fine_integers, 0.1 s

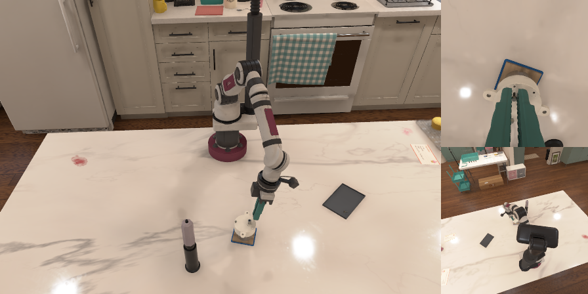R 447 72 99, 0 -18 -98, 100 0 0, 6. Camera 1133 -48 964, -77 1 -64, 3 100 -2
44685,7246,9909,21205,21307,-2016,616

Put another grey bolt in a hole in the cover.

44609,7312,9809,21203,21307,-2016,0
